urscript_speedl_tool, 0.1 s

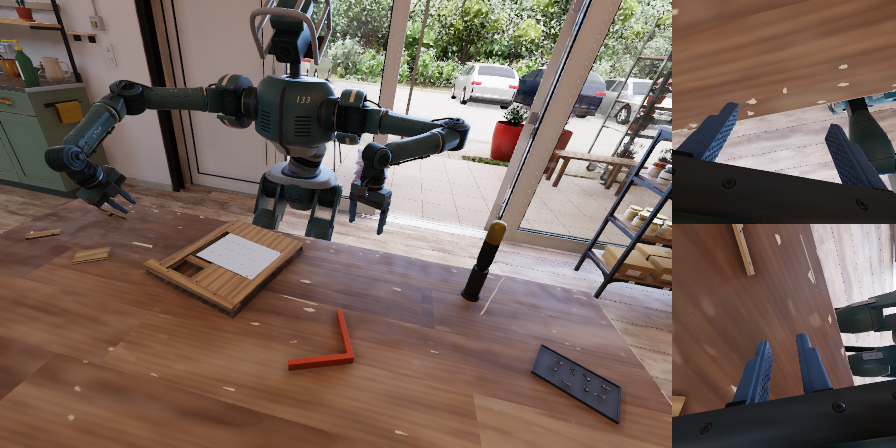R -601 479 832, 21 85 48, 36 -52 78, 26. L 127 456 782, 0 100 -1, -79 0 61, 88. Base. Camera 563, 4 51 86, 100 -8 0

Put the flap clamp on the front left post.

speedl(in_tool([0.000, 0.000, 0.000, 0.00, 0.00, 0.00]), a=5) # right
rq_move(195) # right
speedl(in_tool([0.000, 0.000, 0.000, 0.00, 0.00, 0.00]), a=5) # left
rq_move(51) # left
set_base([0.002, -0.140, 0.00])
